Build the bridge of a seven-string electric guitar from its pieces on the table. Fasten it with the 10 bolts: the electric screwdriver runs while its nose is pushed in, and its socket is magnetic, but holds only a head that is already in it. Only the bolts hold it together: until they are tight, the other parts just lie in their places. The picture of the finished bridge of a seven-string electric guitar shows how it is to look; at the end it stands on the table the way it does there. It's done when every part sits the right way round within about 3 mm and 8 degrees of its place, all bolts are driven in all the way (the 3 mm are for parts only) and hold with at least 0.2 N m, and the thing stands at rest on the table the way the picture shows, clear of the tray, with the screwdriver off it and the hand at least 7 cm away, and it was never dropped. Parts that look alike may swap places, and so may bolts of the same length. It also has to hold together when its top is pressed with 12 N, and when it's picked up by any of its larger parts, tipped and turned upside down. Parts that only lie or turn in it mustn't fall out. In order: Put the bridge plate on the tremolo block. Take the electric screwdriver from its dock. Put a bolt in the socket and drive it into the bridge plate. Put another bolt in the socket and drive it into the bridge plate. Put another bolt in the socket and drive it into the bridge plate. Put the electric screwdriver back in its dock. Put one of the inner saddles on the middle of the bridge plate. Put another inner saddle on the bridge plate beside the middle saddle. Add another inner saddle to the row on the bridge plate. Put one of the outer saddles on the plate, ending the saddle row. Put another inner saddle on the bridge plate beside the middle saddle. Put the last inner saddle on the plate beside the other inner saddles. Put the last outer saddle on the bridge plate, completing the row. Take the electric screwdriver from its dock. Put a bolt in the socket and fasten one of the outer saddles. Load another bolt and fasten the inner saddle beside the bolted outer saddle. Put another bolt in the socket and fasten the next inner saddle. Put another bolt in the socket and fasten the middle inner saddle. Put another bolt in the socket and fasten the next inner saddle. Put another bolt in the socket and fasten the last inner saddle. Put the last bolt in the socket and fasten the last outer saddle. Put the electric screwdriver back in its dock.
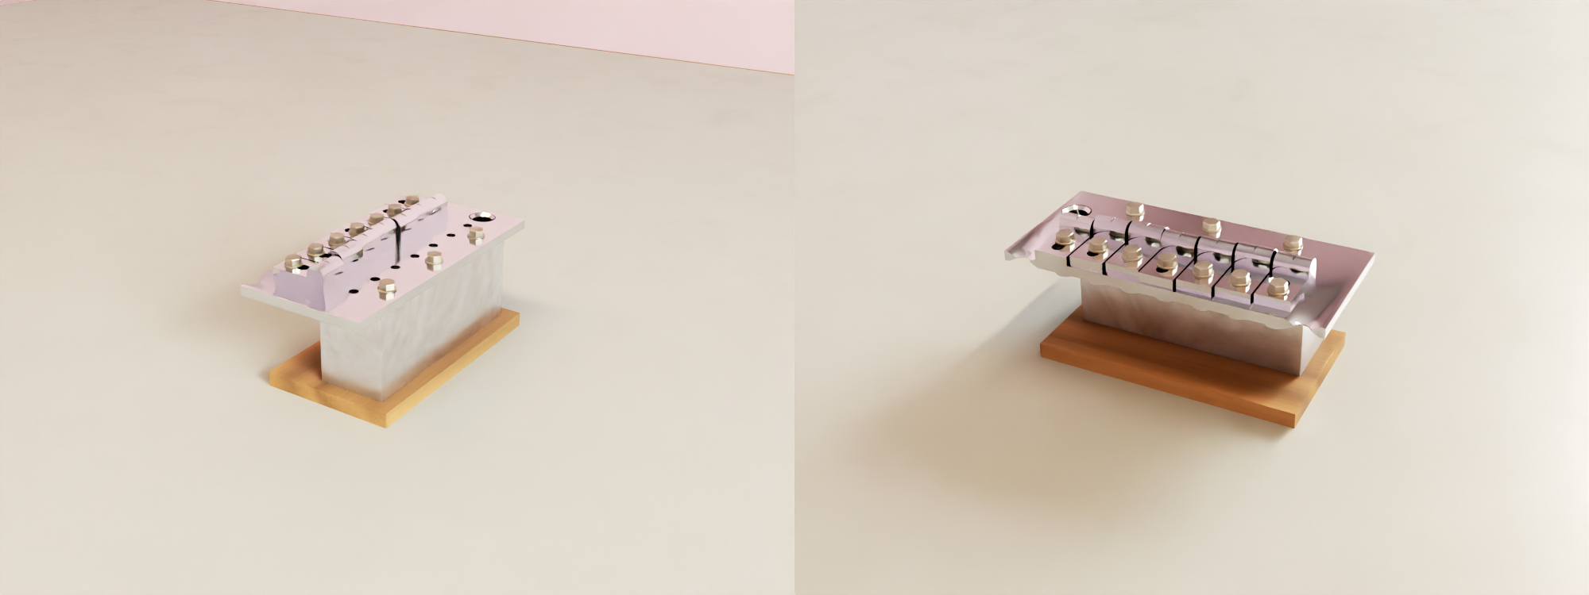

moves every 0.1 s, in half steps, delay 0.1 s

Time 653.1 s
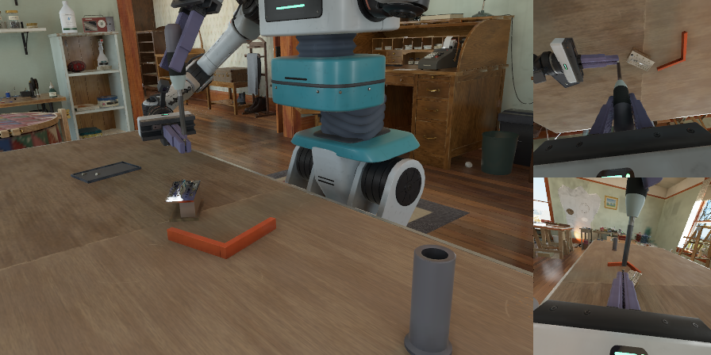C518 R457560478543516411410501457002e447533609 L453519475460587471558499418034e516466429

hold
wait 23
L500502500
L500506500
L501508502
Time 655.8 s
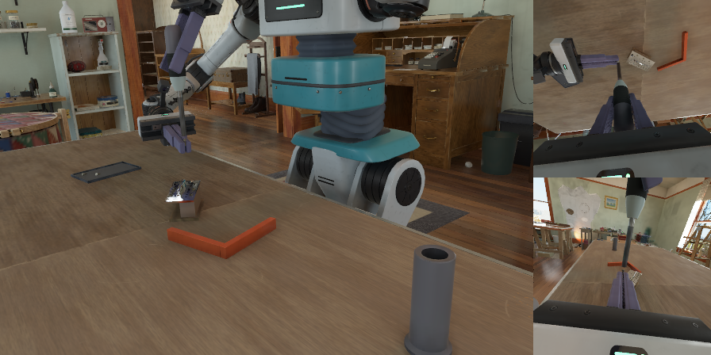C518 R457560478543516411410501457002e447533609 L453519475460587471558499418034e516466429

L501506502
L501506502
L500506500
L500504500
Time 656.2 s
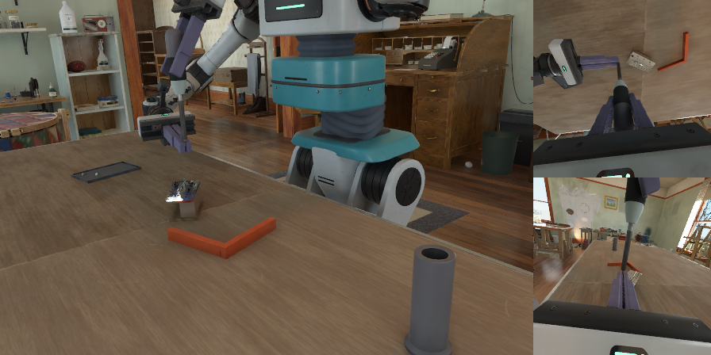C518 R457560478542516411410501457002e447533609 L453521475460587471558499418034e516468429

L501504502
L501508502
L501508502
L501508502
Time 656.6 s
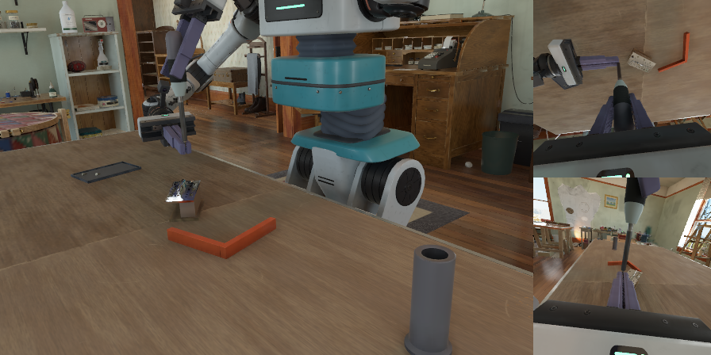C518 R457561478542517411410501457002e447532609 L453522475460587471558499418034e516468429

L500508500
L500508500
hold
hold
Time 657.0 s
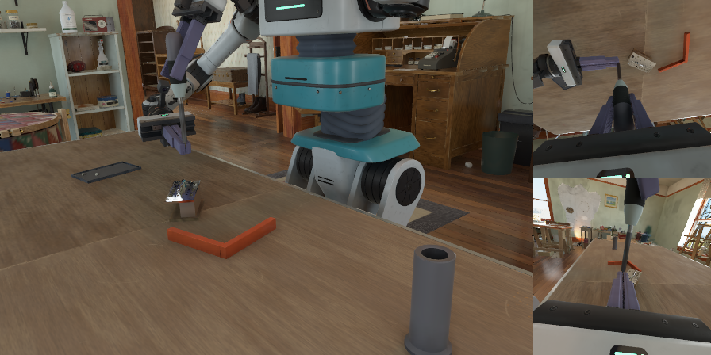C518 R457560478542517411410501457001e447532609 L453523475460587470558499418034e516468429

hold
L500500500
L500498500
L500498500
hold
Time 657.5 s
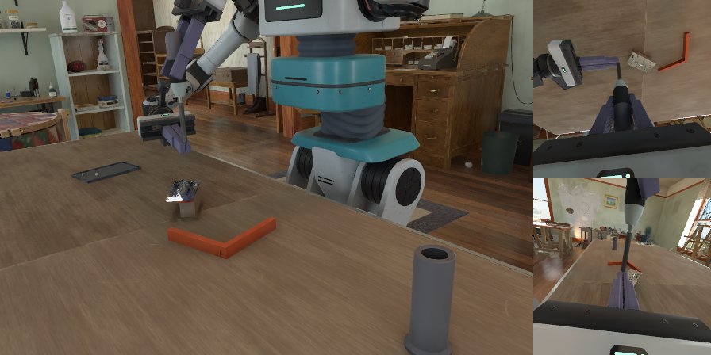C518 R457560478542517411410501457001e447532609 L453522475460587471558499418034e516468429

hold
hold
hold
hold
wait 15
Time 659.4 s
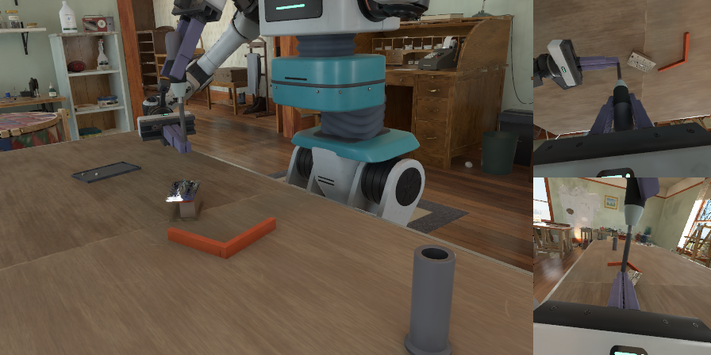C518 R457560478543516411410501457001e447532609 L453522475460587471558499418034e516468429

hold
hold
hold
hold
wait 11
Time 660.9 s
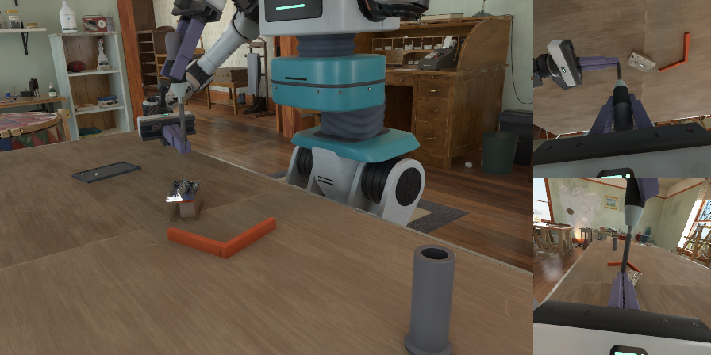C518 R457560478543516411410501457001e447533609 L453522475460587471558499418034e516468429

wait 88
R500500500500500500514
R500500500500500500511
hold
hold
hold
hold
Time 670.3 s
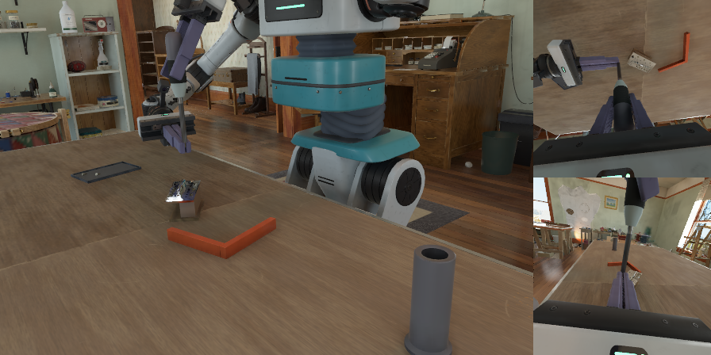C518 R457560478542516411410501457002e447533609 L453522475460587471558499418034e516468429

hold
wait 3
R501500502
R499498506
R493498512 L500494500
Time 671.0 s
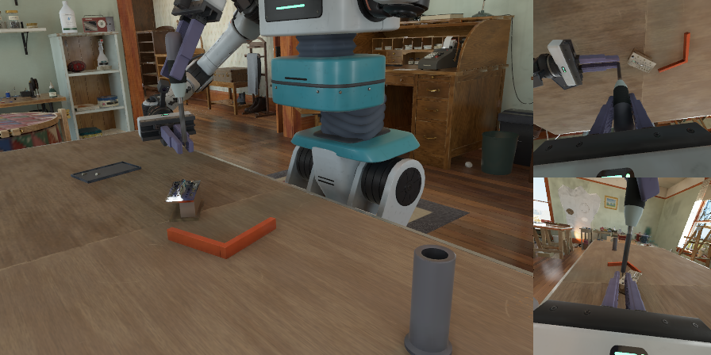C518 R457560478543516411410501457013e448532609 L453522475460587471558499418034e516468429

R488498518503500501500 L500490500
R482500524507502500500 L499488496
R471498532516502499500 L497490485499500498500e507490496
R458500538523504499500 L493496471499500496500
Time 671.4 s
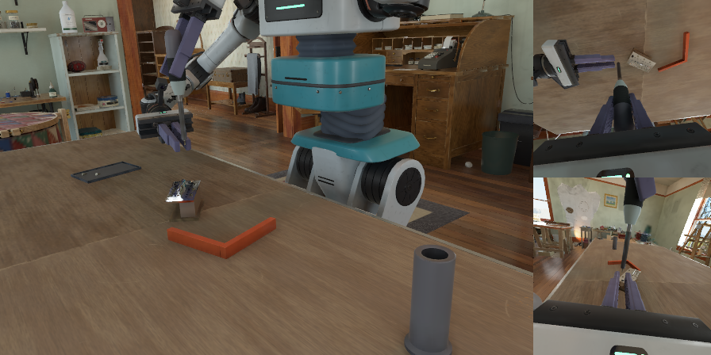C518 R455560482542518411409502458013e447530612 L453521475460587471558499418034e516468429

R449504542532506498500 L487502456500500490500
R445510544538506496500 L482514442499500488500
R435512544544508497500 L477528434499500488500
R430512543549512498500 L474538433499500488500
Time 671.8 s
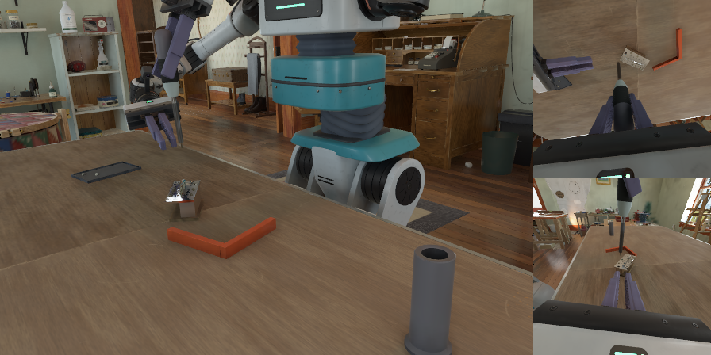C518 R442561492539541417408515464013e440514616 L449523464467590471557494418034e519470425

R427508542551516497500 L475540442499500488500
R425508543550518500500 L481538455500500490500
R424510542549518501500e473460475 L488532472501500494500
R428510539547520502500 L494524485501500497500e500506500
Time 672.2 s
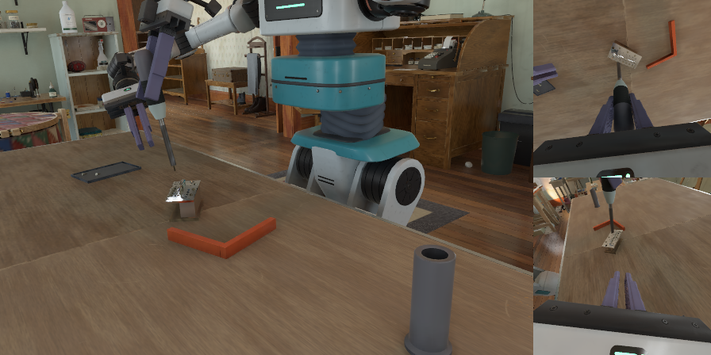C518 R426562502530569434405526483013e434504613 L444532452475592471557490418034e519475423

R430508540548522504500 L498514494
R434510542548522506500 L498504501
R433516540546524507500
R436526538546526510500
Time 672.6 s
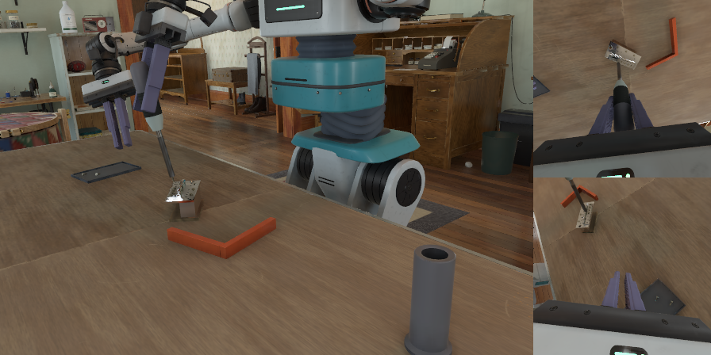C518 R413564509521587455404526506013e431500607 L444535451475593471557490418034e520475423

R440532536544526511500
R445538533539524512500
R454544529535520513500
R465544524527516511500
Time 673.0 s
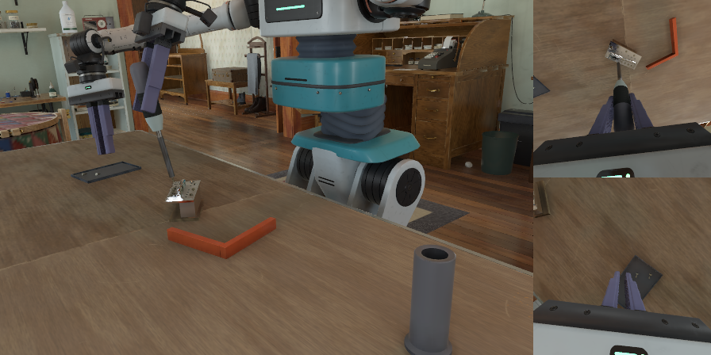C518 R399571517508598483406513531013e427499596 L444535451475593471557490418034e519475423

R475536517520512508500
R483528511513508505500
R492520506506504506500
R498512504502502503500
